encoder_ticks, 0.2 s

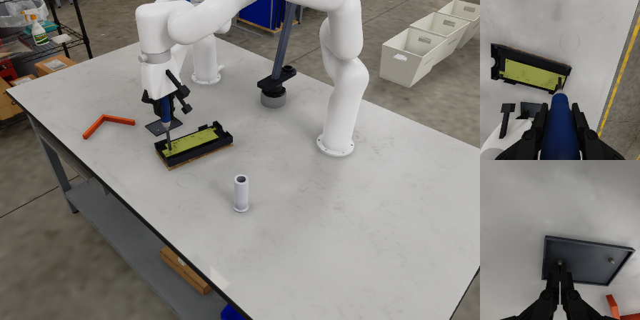R joints 17 3 10 153 -17 29 -53, 369 -188 30, 1 -14 -99, 100 8 0, 2. L joints 36 16 2 99 -1 64 132, 500 -6 212, 1 -1 -100, 100 7 1, 34. Camera 1011 800 818, -54 -52 -66, -70 72 0
2238,2077,2166,3783,1856,2379,1450,2,2455,2231,2068,3178,2040,2774,3545,34

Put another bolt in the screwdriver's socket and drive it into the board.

2238,2077,2166,3783,1856,2379,1450,0,2451,2222,2073,3147,2040,2813,3506,0
